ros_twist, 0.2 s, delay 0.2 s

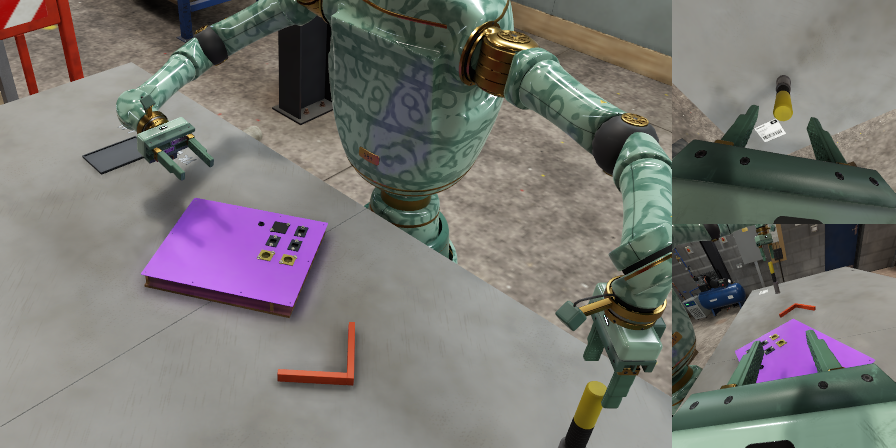R 494 -169 176, 0 98 -20, 100 0 0, 60. L 442 682 247, 0 1 -100, -69 -72 -1, 69. Base. Camera 1139 833 972, -57 -53 -63, -71 71 4

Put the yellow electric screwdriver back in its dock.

right_twist: {linear: {x: 0.000, y: 0.000, z: 0.000}, angular: {x: 0.00, y: 0.00, z: 0.00}}
right_gripper: {position: 0.060}
left_twist: {linear: {x: 0.002, y: -0.002, z: 0.013}, angular: {x: 0.00, y: 0.00, z: 0.00}}
left_gripper: {position: 0.069}
cmd_vel: {linear: {x: 0.000, y: 0.000}, angular: {z: 0.00}}
